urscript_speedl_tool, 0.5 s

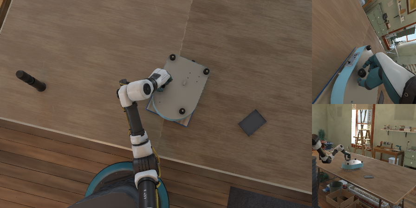R 34 1153 316, 34 93 -14, 37 0 93, 23, tips 15 21 124, 15 73 126, 6 44 74, -10 40 66, -21 39 59. Base. Camera 1259, 0 98 19, 100 0 0

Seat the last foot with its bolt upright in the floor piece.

speedl(in_tool([-0.007, 0.000, -0.001, 0.01, 0.67, 0.01]), a=5)
rq_move(194)
set_thumb([0.000, 0.000, 0.000])
set_index([0.000, 0.000, 0.000])
set_middle([0.000, 0.000, 0.000])
set_ring([0.000, 0.000, 0.000])
set_little([0.000, 0.000, 0.000])
set_base([0.000, 0.000, 0.000])
